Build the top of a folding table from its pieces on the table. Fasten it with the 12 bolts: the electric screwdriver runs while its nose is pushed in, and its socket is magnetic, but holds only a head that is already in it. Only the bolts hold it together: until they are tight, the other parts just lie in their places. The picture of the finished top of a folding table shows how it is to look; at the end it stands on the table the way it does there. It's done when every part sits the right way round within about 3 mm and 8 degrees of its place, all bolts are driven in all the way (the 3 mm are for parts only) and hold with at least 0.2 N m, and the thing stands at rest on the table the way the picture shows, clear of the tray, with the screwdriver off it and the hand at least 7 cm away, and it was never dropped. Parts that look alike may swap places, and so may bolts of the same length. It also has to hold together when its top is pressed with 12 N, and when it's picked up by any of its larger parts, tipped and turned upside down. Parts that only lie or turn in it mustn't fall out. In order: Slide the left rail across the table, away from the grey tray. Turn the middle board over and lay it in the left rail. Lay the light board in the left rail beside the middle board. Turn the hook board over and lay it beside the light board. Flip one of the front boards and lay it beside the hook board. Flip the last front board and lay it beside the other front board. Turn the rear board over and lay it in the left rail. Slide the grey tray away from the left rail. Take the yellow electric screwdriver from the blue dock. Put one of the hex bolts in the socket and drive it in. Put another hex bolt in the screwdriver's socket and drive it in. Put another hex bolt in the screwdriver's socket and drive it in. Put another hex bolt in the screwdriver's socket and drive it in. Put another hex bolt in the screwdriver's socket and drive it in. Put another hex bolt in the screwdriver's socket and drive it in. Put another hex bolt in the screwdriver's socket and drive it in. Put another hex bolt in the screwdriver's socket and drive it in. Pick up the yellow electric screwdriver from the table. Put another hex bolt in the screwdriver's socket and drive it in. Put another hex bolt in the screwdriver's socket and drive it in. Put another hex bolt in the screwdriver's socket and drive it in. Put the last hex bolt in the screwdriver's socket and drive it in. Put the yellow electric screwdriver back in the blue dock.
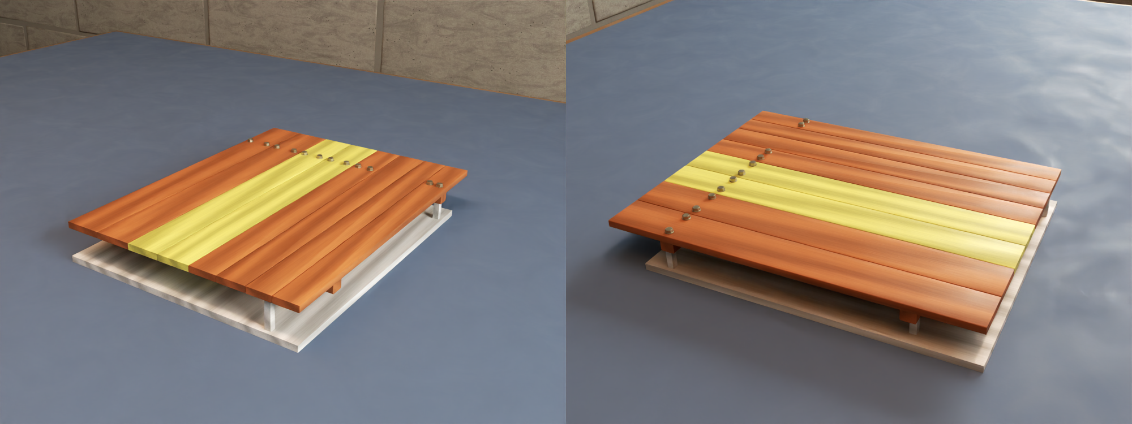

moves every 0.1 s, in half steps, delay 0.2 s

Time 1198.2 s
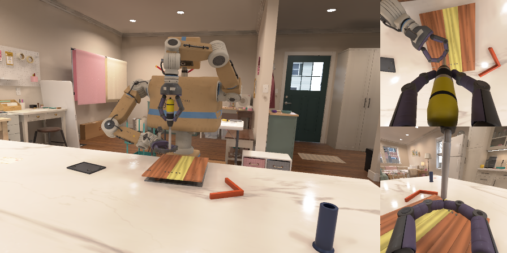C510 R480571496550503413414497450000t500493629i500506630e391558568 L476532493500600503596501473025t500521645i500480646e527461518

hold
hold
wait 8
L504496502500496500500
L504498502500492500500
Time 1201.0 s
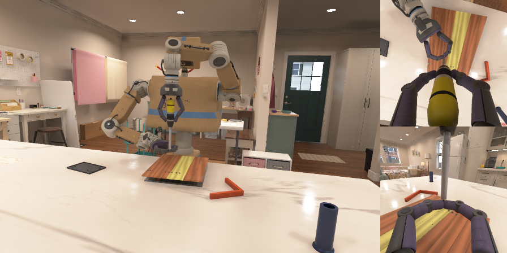C510 R480571496550503414414497450000t500493629i500506630e391558568 L477532492499600502600500505025t500521645i500480646e528462517

L502498502500488500500
L502498502500488500500
L502498502500488500500
L502498504500488500500
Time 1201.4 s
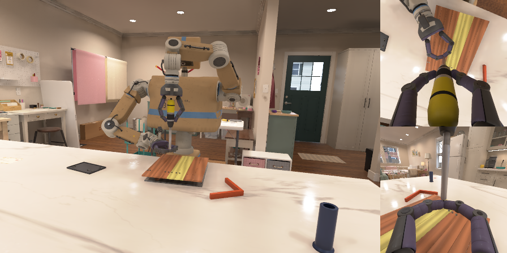C510 R480571496550503414414497450000t500493629i500506630e391558568 L477532492499600502599500514025t500521645i500480646e528462517

L502498504500488500500
L502496504500488500500
L502496502500488502500
L502496502500490502500
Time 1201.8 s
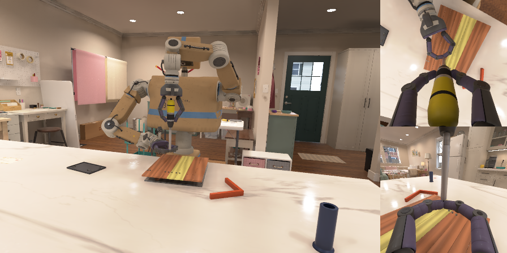C510 R480571496550503414414497450000t500493629i500506630e391558568 L477532492499600502597500523025t500521645i500480646e528462517

L504498502500496500500
L504498504500504500500
hold
hold
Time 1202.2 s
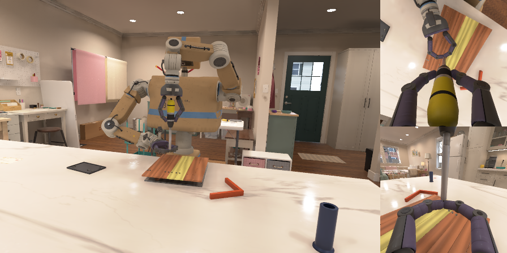C510 R480571496550503414414497450000t500493629i500506630e391558568 L477532492499600503596501528025t500521645i500480646e529462517

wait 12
Ri500495496
hold
hold
L502496502
hold
L502494504e497492508
L502494504
